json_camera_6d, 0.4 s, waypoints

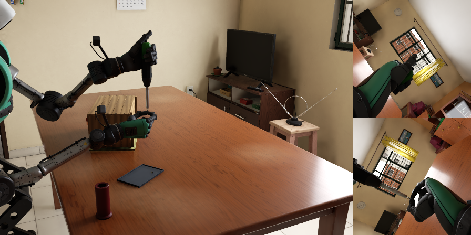R -102 -18 1308, 33 -47 82, 94 13 -30, 0, tips 18 40 106, 19 52 108, 7 45 63, -10 43 56, -22 42 51. L -58 -228 1211, 91 -10 -41, -33 44 -84, 0, tips 66 -95 79, 21 -37 82, 6 -28 70, -10 -29 70, -29 -44 76. Base. Camera 582, 0 -95 -30
{"right": {"position": [-0.102, -0.018, 1.308], "rotation": [-0.031, -0.873, -0.486, 0.944, 0.134, -0.302], "gripper": 0.000, "thumb": [0.018, 0.040, 0.106], "index": [0.019, 0.052, 0.108], "middle": [0.007, 0.045, 0.063], "ring": [-0.010, 0.043, 0.056], "little": [-0.022, 0.042, 0.051]}, "left": {"position": [-0.058, -0.228, 1.211], "rotation": [-0.263, -0.894, -0.362, -0.330, 0.436, -0.838], "gripper": 0.000, "thumb": [0.066, -0.095, 0.079], "index": [0.021, -0.037, 0.082], "middle": [0.006, -0.028, 0.070], "ring": [-0.010, -0.029, 0.070], "little": [-0.029, -0.044, 0.076]}, "base": [0.000, 0.000, 0.000]}

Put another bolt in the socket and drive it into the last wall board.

{"right": {"position": [-0.102, -0.018, 1.308], "rotation": [-0.032, -0.873, -0.487, 0.944, 0.134, -0.302], "gripper": 0.000, "thumb": [0.019, 0.043, 0.104], "index": [0.020, 0.049, 0.106], "middle": [0.007, 0.045, 0.063], "ring": [-0.010, 0.042, 0.056], "little": [-0.021, 0.042, 0.051]}, "left": {"position": [-0.059, -0.227, 1.210], "rotation": [-0.258, -0.895, -0.365, -0.331, 0.437, -0.837], "gripper": 0.000, "thumb": [0.064, -0.096, 0.080], "index": [0.021, -0.036, 0.078], "middle": [0.006, -0.030, 0.066], "ring": [-0.011, -0.030, 0.066], "little": [-0.029, -0.043, 0.075]}, "base": [0.000, 0.000, 0.000]}
